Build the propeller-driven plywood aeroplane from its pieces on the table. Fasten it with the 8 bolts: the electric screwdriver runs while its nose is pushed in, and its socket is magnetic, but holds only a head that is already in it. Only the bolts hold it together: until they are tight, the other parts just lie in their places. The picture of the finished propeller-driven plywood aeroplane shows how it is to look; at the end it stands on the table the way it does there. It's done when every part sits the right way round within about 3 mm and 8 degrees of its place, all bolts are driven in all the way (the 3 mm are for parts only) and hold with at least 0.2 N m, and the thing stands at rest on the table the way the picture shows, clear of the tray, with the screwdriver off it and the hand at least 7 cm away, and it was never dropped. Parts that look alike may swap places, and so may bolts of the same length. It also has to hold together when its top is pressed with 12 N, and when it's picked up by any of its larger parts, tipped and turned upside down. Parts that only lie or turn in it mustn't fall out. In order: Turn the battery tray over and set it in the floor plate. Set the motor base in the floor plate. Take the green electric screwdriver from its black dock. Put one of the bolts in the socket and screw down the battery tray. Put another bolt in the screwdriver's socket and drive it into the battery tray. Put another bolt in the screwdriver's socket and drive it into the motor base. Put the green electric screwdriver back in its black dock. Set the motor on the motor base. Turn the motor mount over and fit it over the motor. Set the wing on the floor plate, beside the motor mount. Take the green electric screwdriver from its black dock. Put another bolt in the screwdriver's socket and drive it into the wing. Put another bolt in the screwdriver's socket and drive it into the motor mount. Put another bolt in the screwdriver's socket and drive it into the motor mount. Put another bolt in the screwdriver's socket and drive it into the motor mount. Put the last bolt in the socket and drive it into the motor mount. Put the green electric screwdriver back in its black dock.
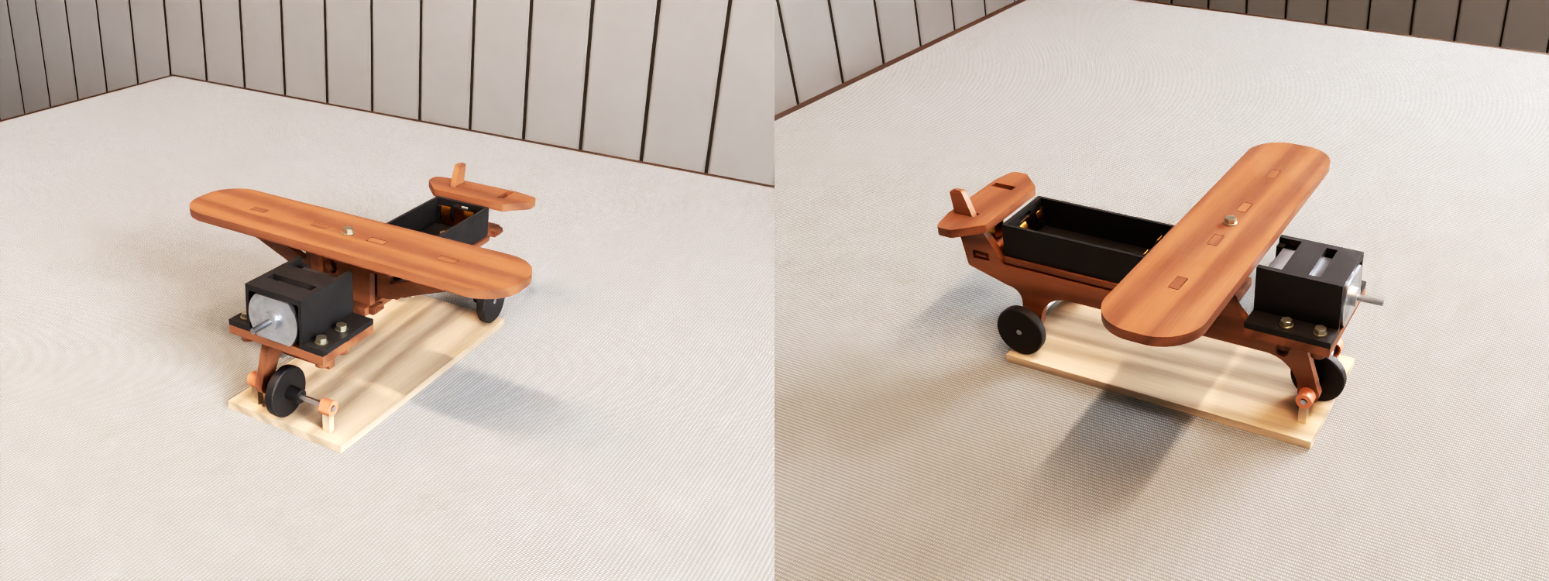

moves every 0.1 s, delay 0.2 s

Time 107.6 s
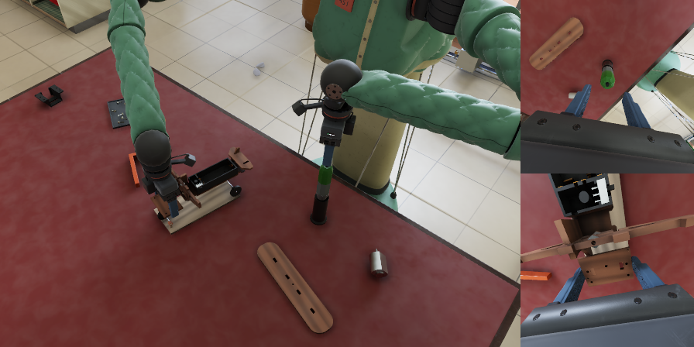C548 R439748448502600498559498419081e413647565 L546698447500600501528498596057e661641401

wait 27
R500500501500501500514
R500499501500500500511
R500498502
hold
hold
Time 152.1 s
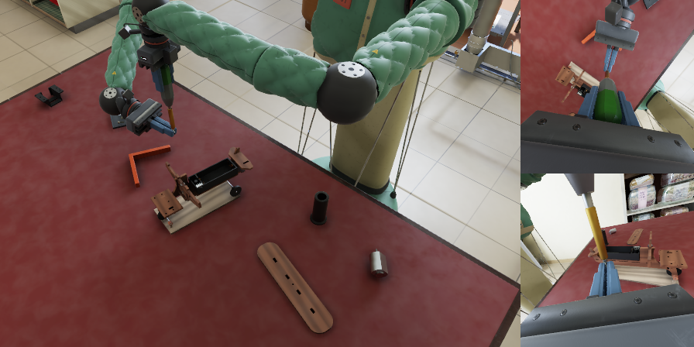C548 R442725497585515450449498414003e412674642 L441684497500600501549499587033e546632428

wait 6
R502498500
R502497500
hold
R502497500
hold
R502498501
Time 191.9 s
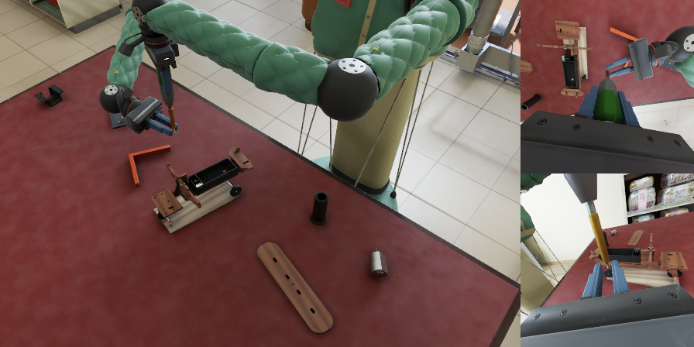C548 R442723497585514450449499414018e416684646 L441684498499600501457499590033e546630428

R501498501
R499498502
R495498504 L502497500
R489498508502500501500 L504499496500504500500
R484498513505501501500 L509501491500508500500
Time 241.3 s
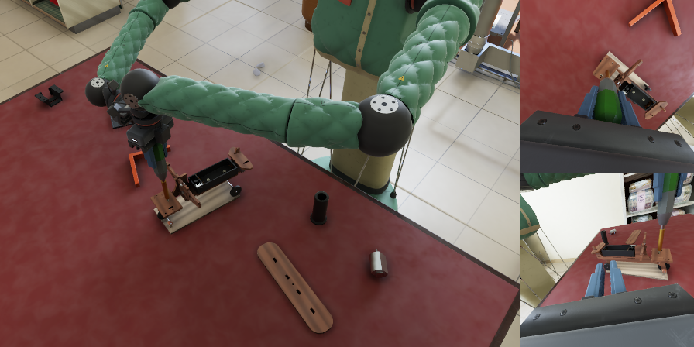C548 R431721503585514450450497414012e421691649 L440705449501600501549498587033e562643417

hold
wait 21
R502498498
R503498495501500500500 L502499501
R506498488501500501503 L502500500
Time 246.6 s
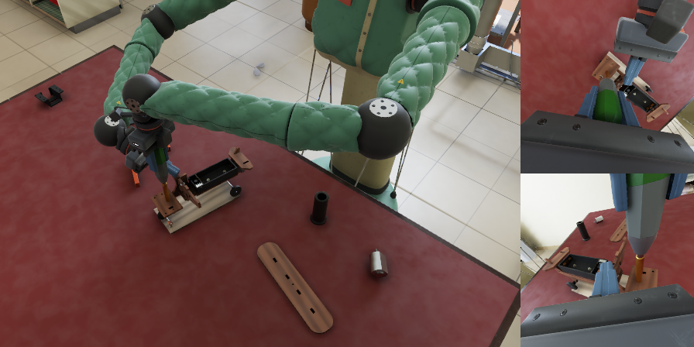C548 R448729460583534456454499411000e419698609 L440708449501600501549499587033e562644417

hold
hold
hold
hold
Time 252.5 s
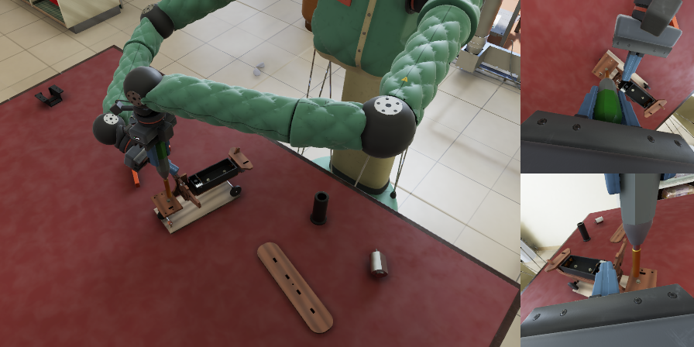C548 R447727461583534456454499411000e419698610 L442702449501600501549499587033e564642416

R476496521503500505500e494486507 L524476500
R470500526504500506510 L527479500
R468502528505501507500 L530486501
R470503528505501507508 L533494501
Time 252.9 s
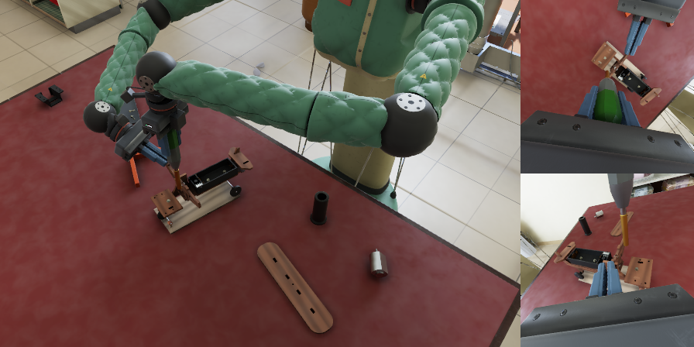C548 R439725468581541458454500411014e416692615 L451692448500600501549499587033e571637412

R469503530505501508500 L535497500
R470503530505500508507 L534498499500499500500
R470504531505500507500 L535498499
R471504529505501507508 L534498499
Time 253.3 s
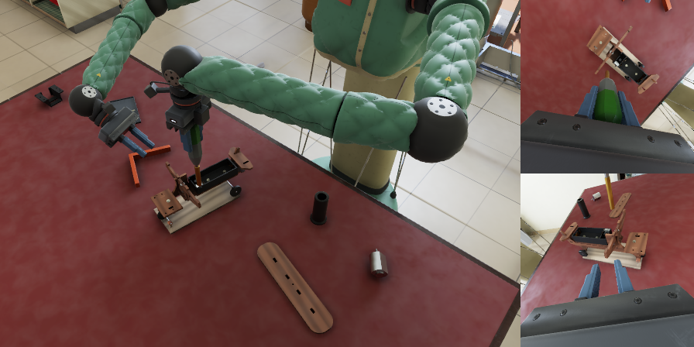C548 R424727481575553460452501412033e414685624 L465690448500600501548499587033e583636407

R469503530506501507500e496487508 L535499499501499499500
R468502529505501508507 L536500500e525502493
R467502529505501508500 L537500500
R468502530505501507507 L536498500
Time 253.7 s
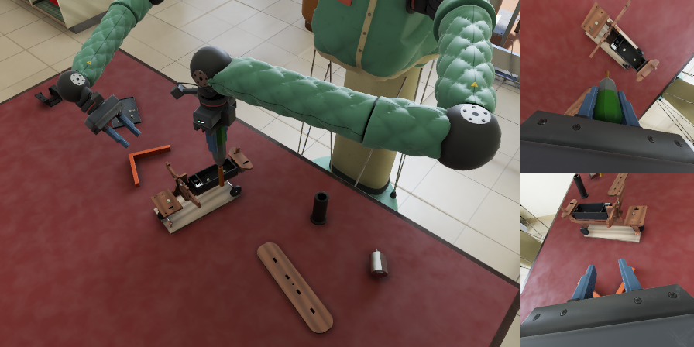C548 R410729494568563464451503413048e412678632 L480691448501600502547498588033e596636402

R470502529505501507500 L534497501500499500500
R469503530505501508508 L534497501
R468503531505501508500 L534498500
R467503532505501507507e499491503 L534499499
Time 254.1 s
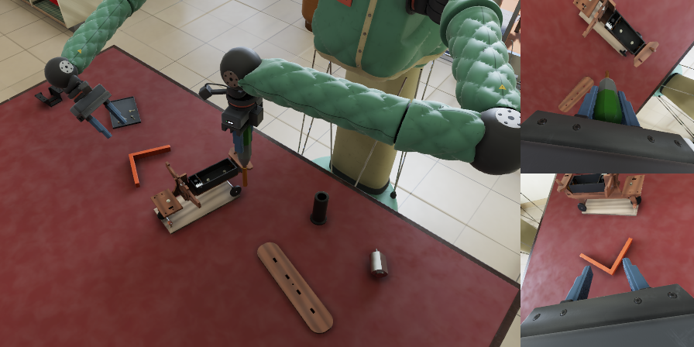C548 R393731509559574468449503414063e412672641 L497691449500600501546499589033e613636399

R467502530505501507500 L533500499
R466501531505501508508 L533500499500499500500
R467502531505501508500 L534500499
R468502529505502508507 L534498499
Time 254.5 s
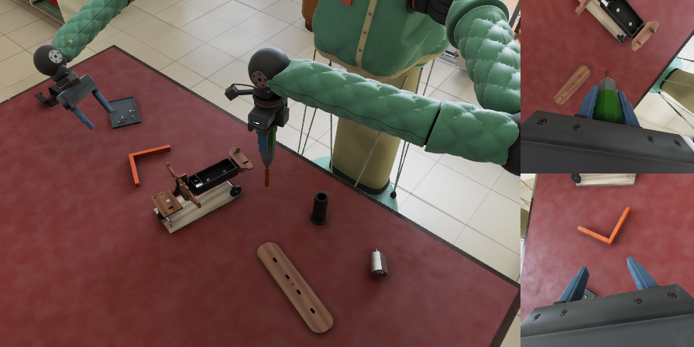C548 R380733521551581472447504415078e412668645 L509692448500600501546499589033e623636398

R470502528505502508500 L534498499
R470502528504501508508 L534498499e528499501
R469503529504501508500 L534498500500499500500
R469502531505501508504 L534498500
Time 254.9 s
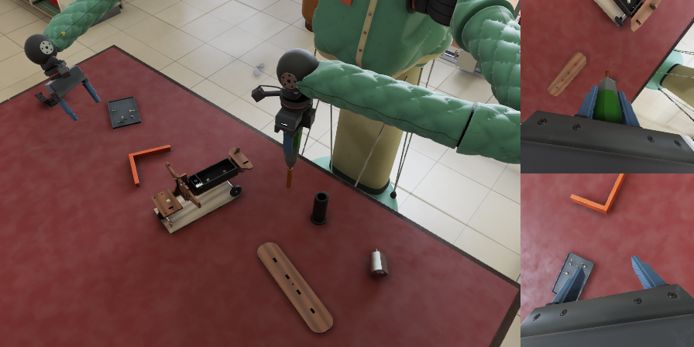C548 R365735534541588477445504417093e413665649 L524692448500600501546499589033e638637398

R470500531505502507500 L532500500
R469499530504502507500 L530503499
R467500530504501508500 L525506499
R467502529505501508500 L518510499
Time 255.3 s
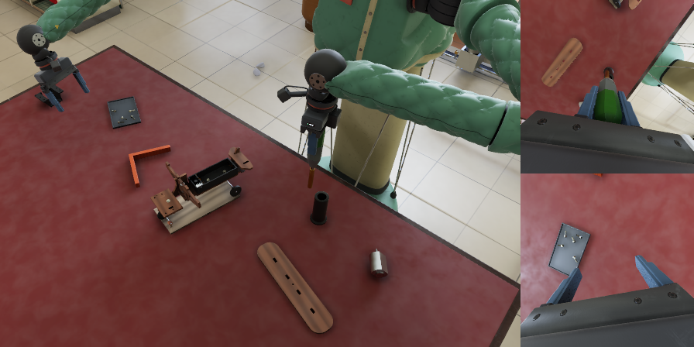C548 R351736547530594482443503418097e413662653 L538693448500600501545499589033e652637399

R466502530505502508500 L511515498
R467501530504502508505 L506518499
R467500531504501508500e497497495 L503521500e496509499
R468500531504501508497 L502523501
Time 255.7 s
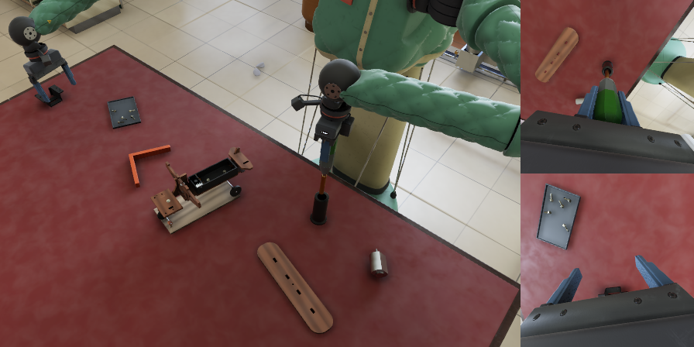C548 R335738560519597488440502420097e413661654 L544699447500600501545499589033e661640401

R468500530504502509500 L502522500
R470502527504502508500 L502520499
R472505526504501507500 L502522500
R477507522503501506500 L501520501
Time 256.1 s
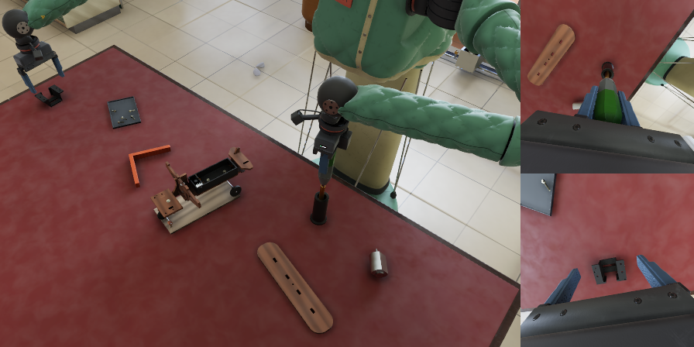C548 R320739574507600493439499421102e413659655 L545710447500600501545499589033e662644401

R484510516502501505500 L501517501e493507499
R491511510 L501512500
R498510504501500502500 L502506500500499500500
R501506500 L502503500
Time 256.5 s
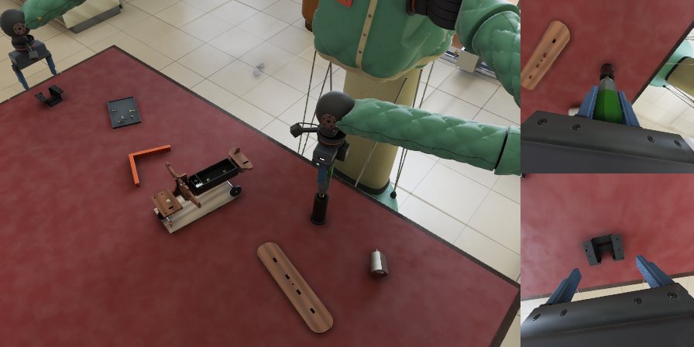C548 R310744582500600497438497422099e413660654 L545719447500600501545499589033e661648401

R502501499 L502500500
hold
hold
hold
hold
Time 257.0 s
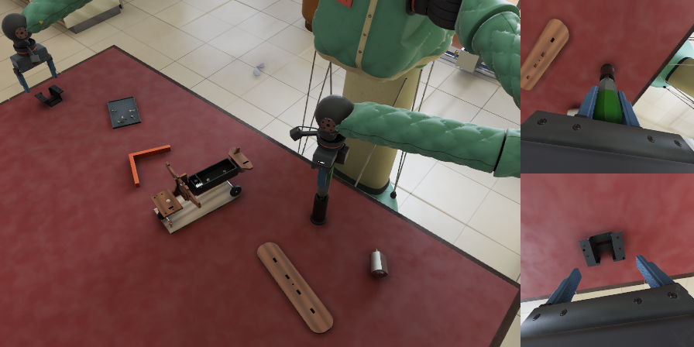C548 R310747583499600498438497422099e413661653 L545721447500600502544498590033e661649401

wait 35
L501499500
L501501500
L501503500
L501503500
L501504500
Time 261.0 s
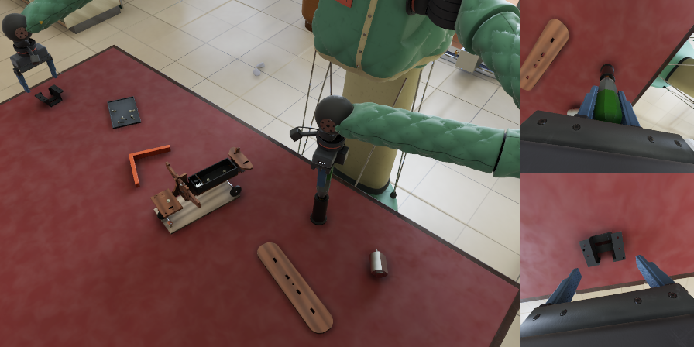C548 R310747582499600498438497422099e413661653 L545721447501600502544498590033e661650401

L502504501
L502503501
L501501500
L501500500
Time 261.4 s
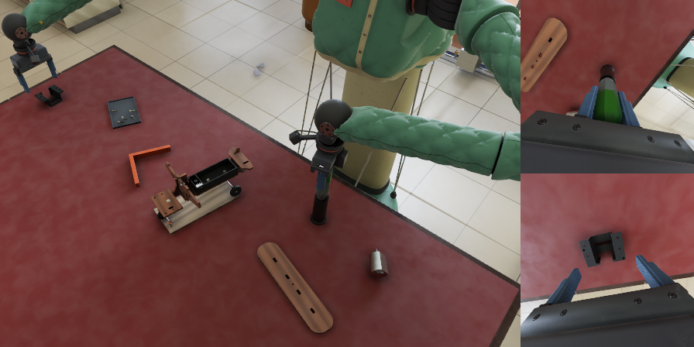C548 R310747582499600498438497422099e413661653 L545724447500600502544498590033e661651401

L501499500500501501500
hold
hold
hold
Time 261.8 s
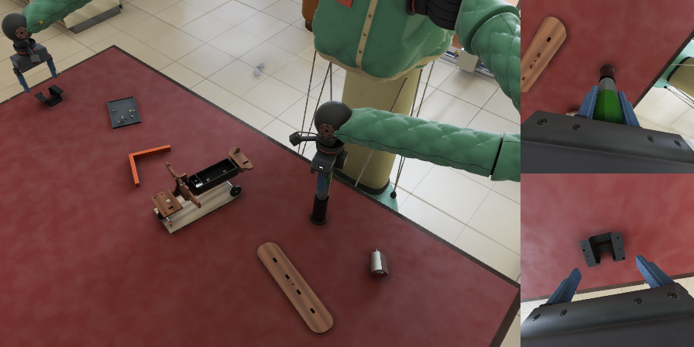C548 R310747582499600498438497422099e413661653 L545725447501600502545498589033e660652401

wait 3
L501499501500500501519
hold
hold
L500499500
hold
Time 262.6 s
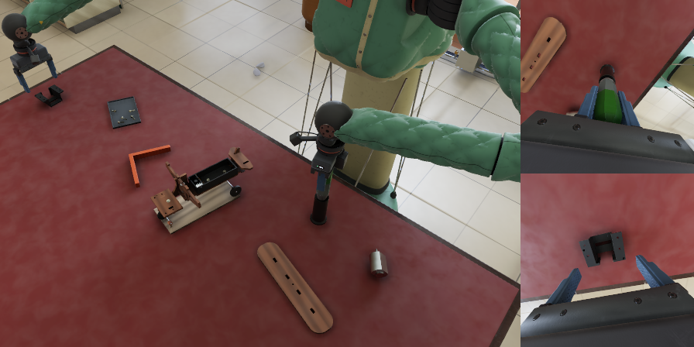C548 R310747582499600498438497422099e413661653 L545725447501600501545498589044e661652401

L502499500
hold
hold
hold
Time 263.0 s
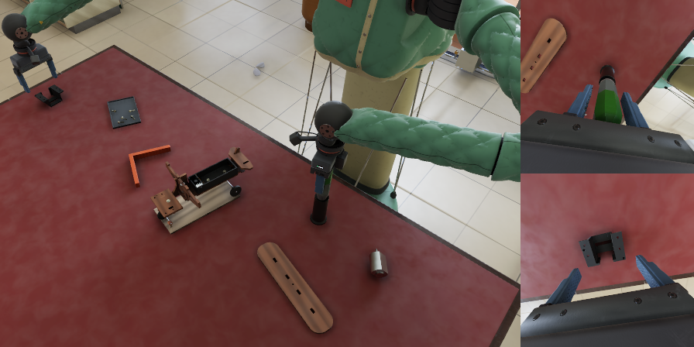C548 R310747582499600498438497422099e413661653 L545725447500600502545499589052e661652401

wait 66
L501496500
L501491500
L501484500
L501476500
L501468500
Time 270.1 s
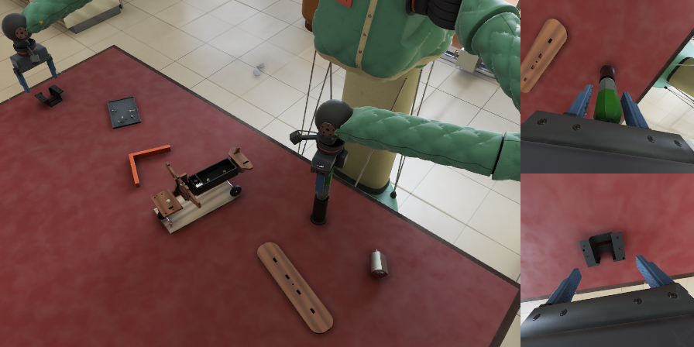C548 R310747582499600498438497422099e413661653 L545723447500600502545499589052e661651401

L502462500e496483498
Re497505489 L504464499500501500500
L506470497500504499500e501488500
Re497500488 L510481490500508500500
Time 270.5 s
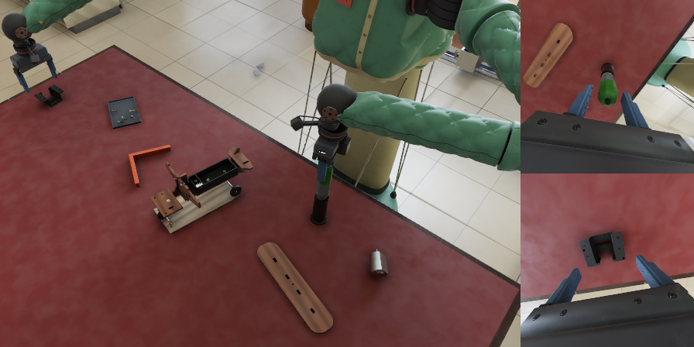C548 R310747582499600498438497422099e413662653 L545711447500600501545499589052e662645401

L517498482500513500503e518501504
Re497509490 L520509476500518500500
L520515473500521500496
L522523473500522500500
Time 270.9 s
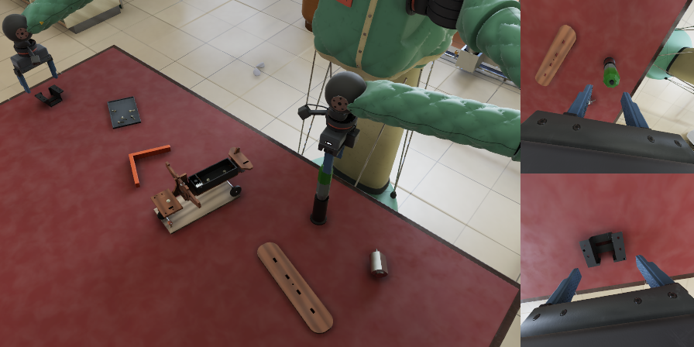C548 R310748582499600498438497422099e413663653 L549703443501600501555499583055e668642403

L523528474500521500495
R501498500 L524526473499521500500
L525526474499520500500
L524526474500520500500
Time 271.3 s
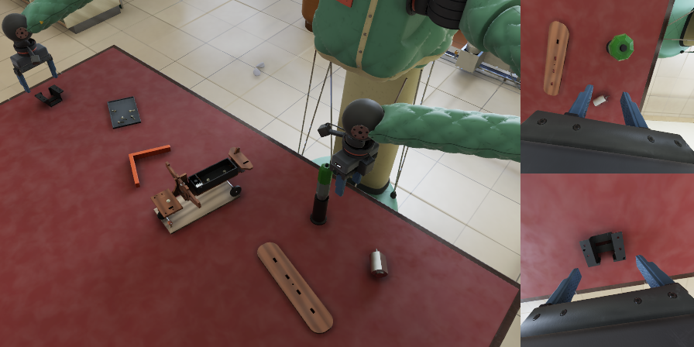C548 R310747582499600498438497422099e413662653 L557713431501600502579498561050e681643407

L522525474500521500500
L521524472500521500500
L522525472500521500500
L521526474499520500500
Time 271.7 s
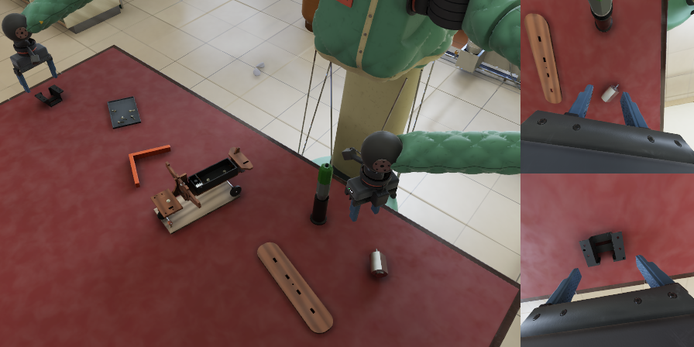C548 R310747583499600498438497422099e413662653 L567725419502600501594498533050e692646412

L518527477499518500500
L515527481500515500500
L509524487500510500500
L506519492499506500500e493503497
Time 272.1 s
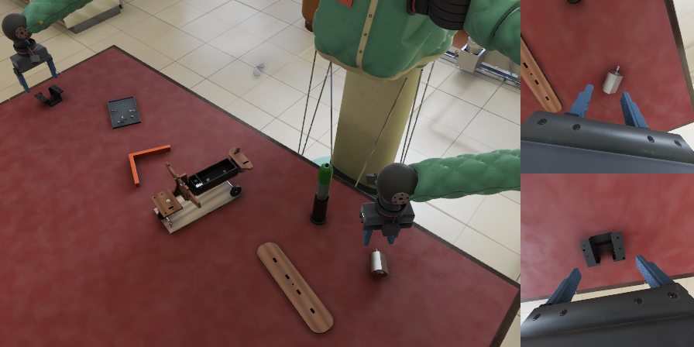C548 R310747582499600498438497422099e413662652 L575737408502600500600498503050e698648415

L504512498
L503506500
hold
hold
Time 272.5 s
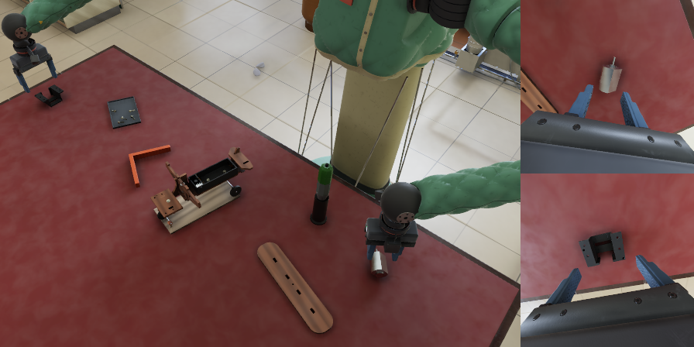C548 R310747582499600498438497422099e413661652 L578745404503600500600497492050e698649416

hold
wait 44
L502499500500500501500
L503500500501500505500
L504503501501500509500
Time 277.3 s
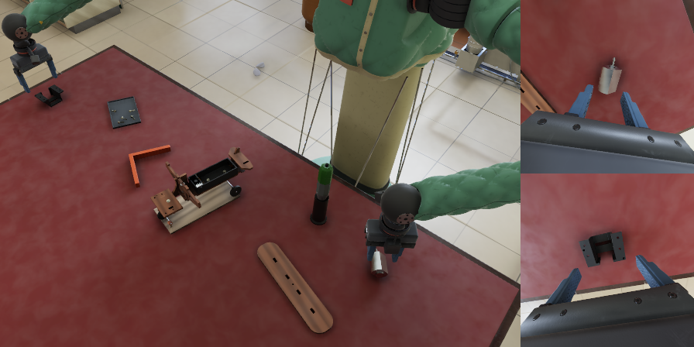C548 R310747582499600498438497422099e413661652 L578746404502600500600498492050e698650416

L506506500501500516500
L508507500502499522500
L508509500502499524500
L507511500501500522500
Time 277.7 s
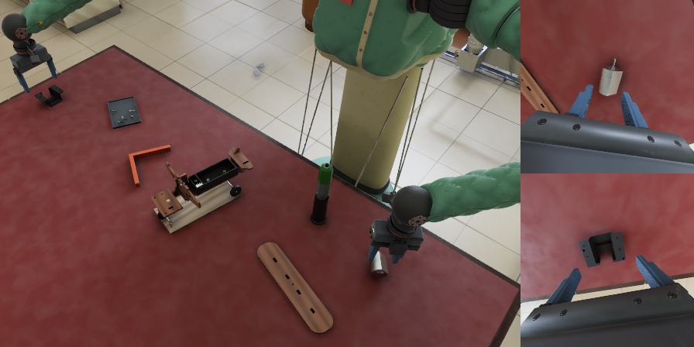C548 R310747582499600498438497422099e413661652 L579748404488599501599512493050e706649420

L502512499501500515500
L498514499501499509500
L494514499
L494512500500500501500
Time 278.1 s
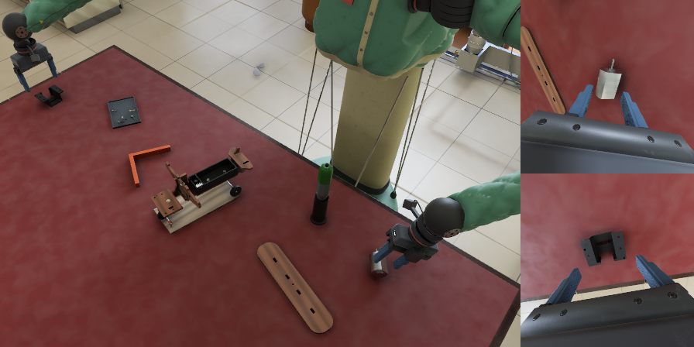C548 R310747583498600498438497422099e413661652 L581752404460592503591540494050e716648428

L496507501
L499503501500500500480
hold
hold
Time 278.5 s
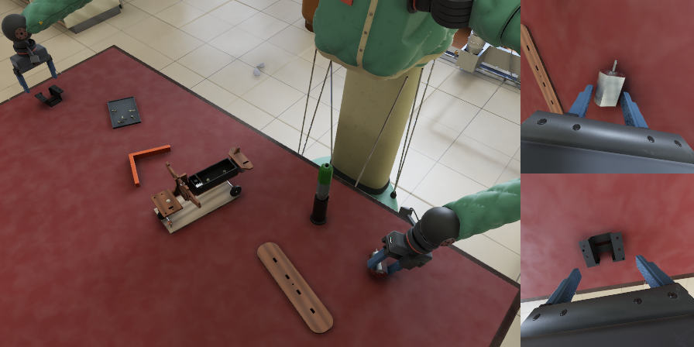C548 R310747582499600498438497422099e413661652 L578758404457590503590543494050e714650426

L501500500
hold
hold
hold
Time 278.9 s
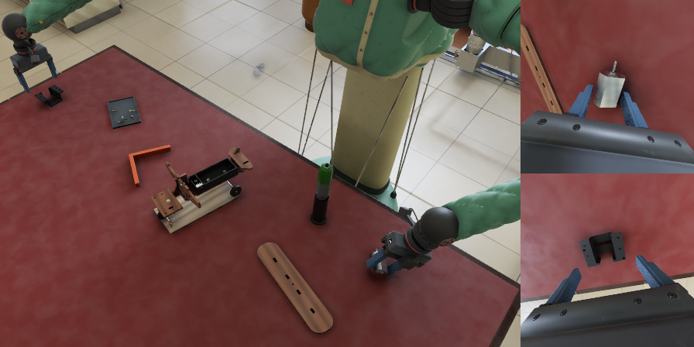C548 R310747582499600498438497422099e413661652 L578758404457590503590543494049e714650426

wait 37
L501496500
L500493500
L496486502501498500500
L490480504503495500500
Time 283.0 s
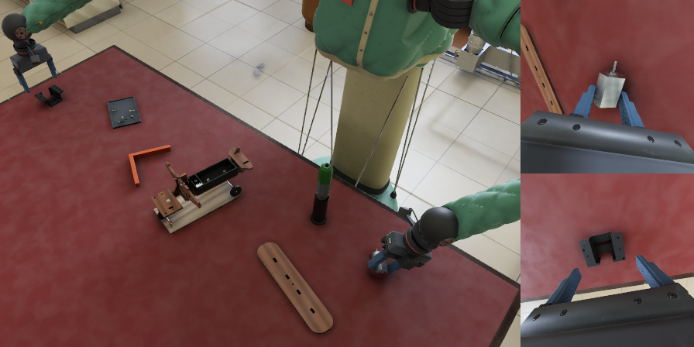C548 R310747582499600498438497422099e413661652 L578758404457590503590543494042e714650426

L480479508505491499500
L471481511508488498500e475504483
L464484512510486498500
L460485513510484498500
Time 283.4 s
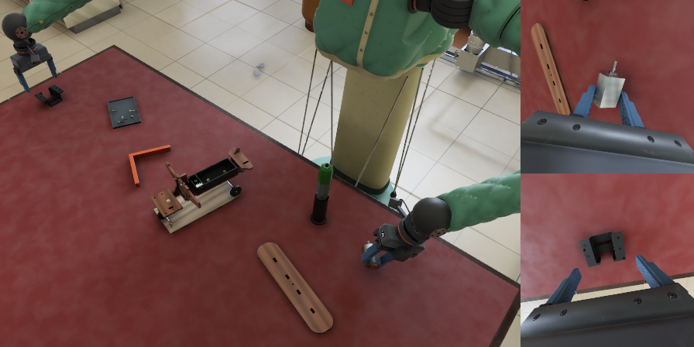C548 R310747583499600498438497422099e413661652 L571751406458591504591542506042e712650425

L458486515510483497500
L458486515510483497500e456510477
L460488515510483497500
L462488514510482497500
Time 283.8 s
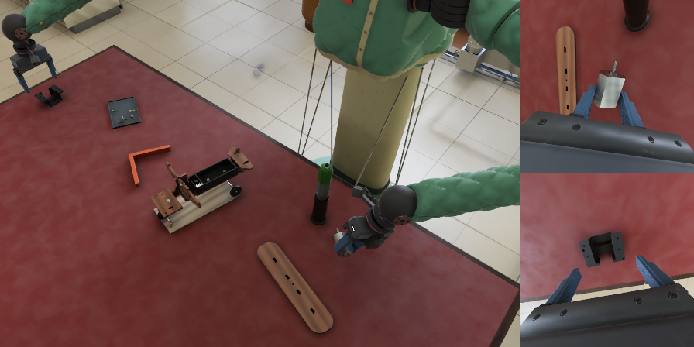C548 R310747582499600498438497422099e413661652 L553746412461592508588534534042e698654416

L462487514510482496500
L459486515509483496500
L458485517509483496500e449506484
L459486516509483496500
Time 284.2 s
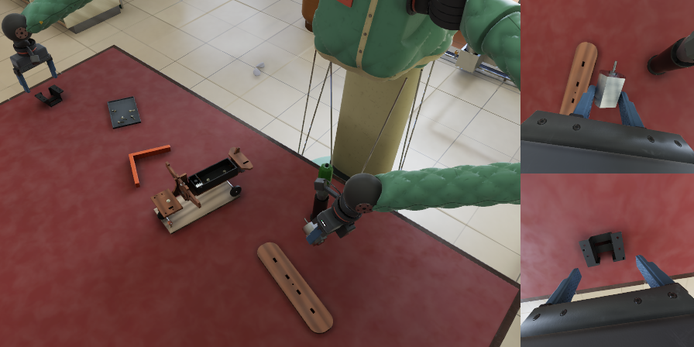C548 R310747583499600498438497422099e413661653 L533741419465593511575521563042e676658407

L458485514509482496500
L459486513508483496500
L460486513508483496500
L461486514508482496500e449503494
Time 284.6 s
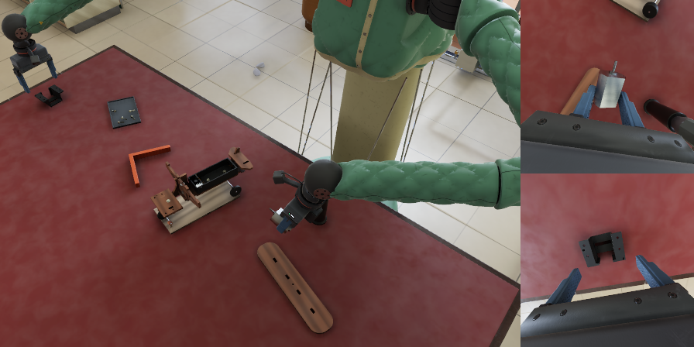C548 R310747582499600498438497422099e413661653 L517736424468594514558508581042e661659402

L462487514508482496500
L461487514508483495500
L460486514508483495500
L461485513507483495500
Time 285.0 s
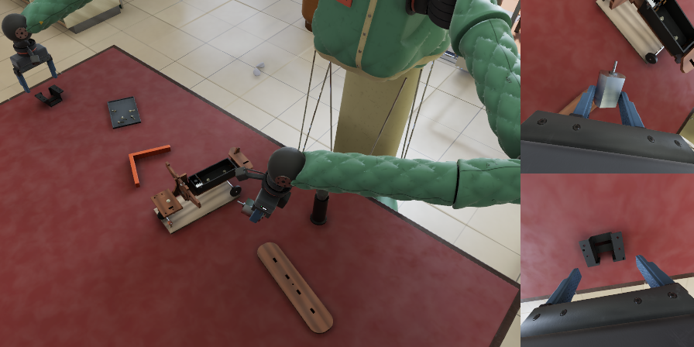C548 R310747582499600498438497422099e413661653 L499732430470594518534493594042e641660400

L461485513507482495500e448499504
L460485513507482495500
L461486513507482495500
L460487514507482494500
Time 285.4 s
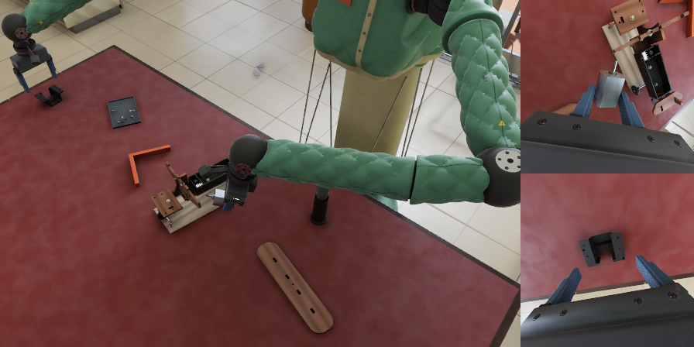C548 R310747582499600498438497422099e413661653 L481727436474594521506480598042e621660400

L460488514506482494500
L460492515506482494500
L462496515506483494500
L461498515506483494500e448502518
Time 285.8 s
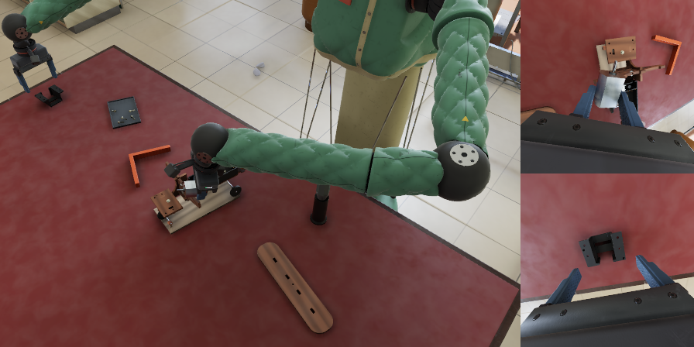C548 R310747582499600498438497422099e413660653 L462723443477594523477471593042e600660403

L464503513504484495500
L470509511503487496500
L481514507503491497500
L491517503502495499500
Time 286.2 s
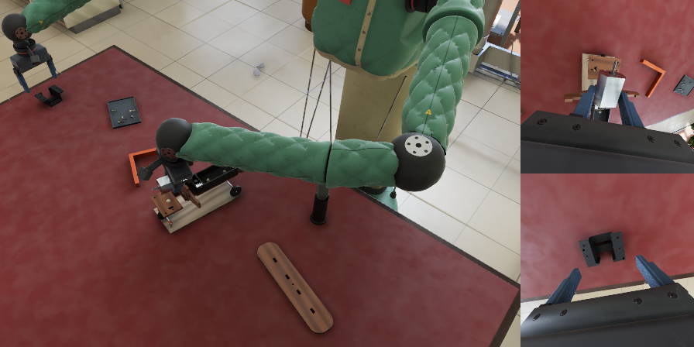C548 R310747582499600498438497422099e413660653 L445724449480595525452468582042e581660409

L499517500
L503515499
L503511500500500500500
L502506501
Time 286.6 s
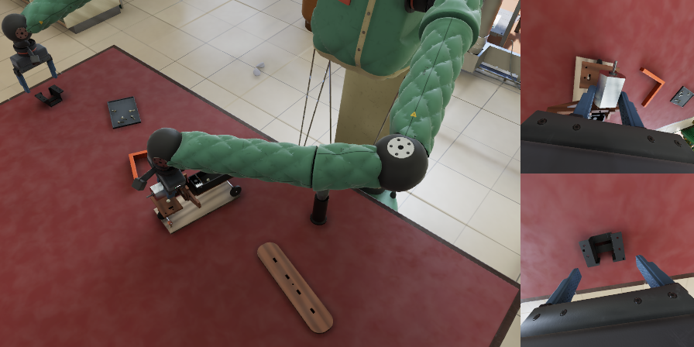C548 R310747582499600498438497422099e413660654 L441733450480594526446467577042e575664413

L501502501
L501499500
hold
hold
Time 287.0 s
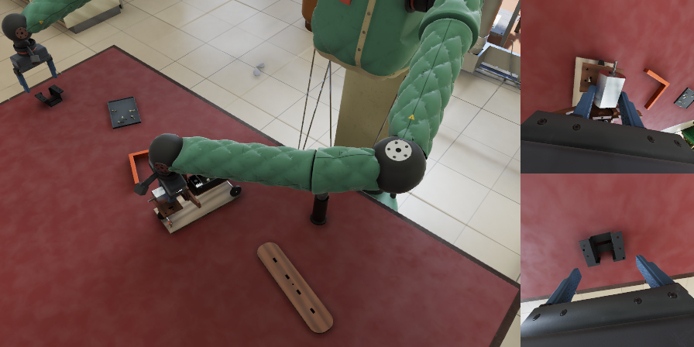C548 R310747583499600498438497422099e413660654 L441737451481594526446467577042e575667414

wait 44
L501498500
L501501499
L501502499
L501502499
